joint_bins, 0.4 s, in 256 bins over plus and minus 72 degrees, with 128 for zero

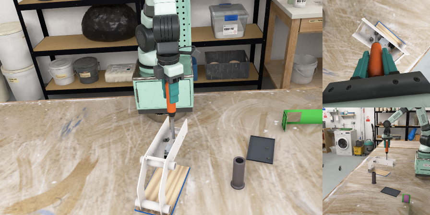R joints -33 17 -26 116 9 50 62, 395 45 1076, 0 0 -100, 86 50 0, 30. Camera 1247 88 1579, -84 -8 -54, -4 100 -8

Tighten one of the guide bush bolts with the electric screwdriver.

128 129 128 129 129 127 128 0
